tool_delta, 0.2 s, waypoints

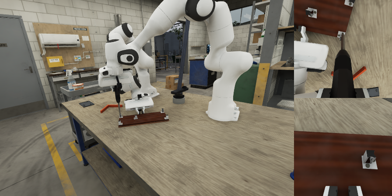R -67 377 880, 17 55 -82, -98 0 -21, 14. L -201 195 841, -10 96 24, -93 -1 -37, 28. Camera 1168, -2 30 95, 100 7 0

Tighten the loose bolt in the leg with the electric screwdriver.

R496500502500499500500 L503500511500497500472
